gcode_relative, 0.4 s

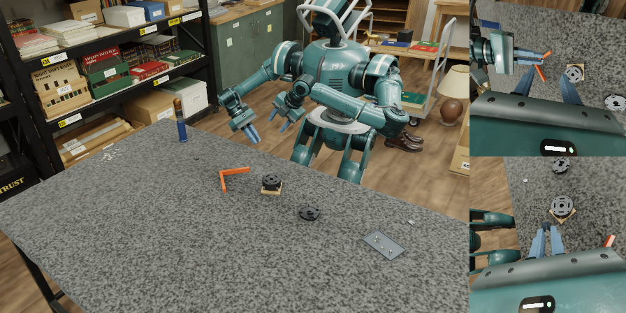R 414 -130 929, 0 66 -75, 99 -7 -7, 13. L 403 -35 1024, 0 -53 -85, 0 85 -53, 50. Base. Camera 1412 636 1671, -63 -56 -54, -63 78 -7

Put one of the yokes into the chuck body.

T1 G91 G1 X7.6 Y32.6 Z-15.1 A3.0 B-3.3 C3.5 S0.0
T2 G91 G1 X18.4 Y-15.4 Z-68.1 A-10.9 B-0.1 C0.3 S19.7
